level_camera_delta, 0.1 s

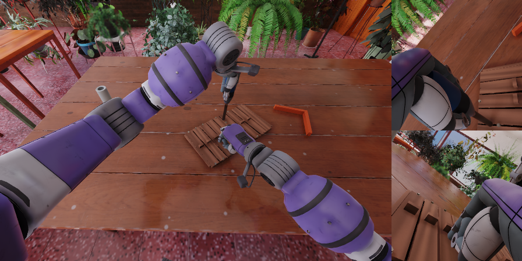R 91 448 329, -25 84 48, -40 -55 74, 0, tips 21 44 81, 18 47 124, 6 44 74, -10 40 66. L 114 334 444, -1 100 1, -45 1 -90, 27, tips 16 -26 124, 22 -68 125, 5 -67 124, -12 -64 122. Base. Head 17 50. Camera 475, 0 77 64, 100 0 0

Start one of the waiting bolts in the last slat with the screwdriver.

R500500500t500500500i500501501m500500500r500500500 L499504500500500500485t504466487i499522492m500508497r500500500 B500500500
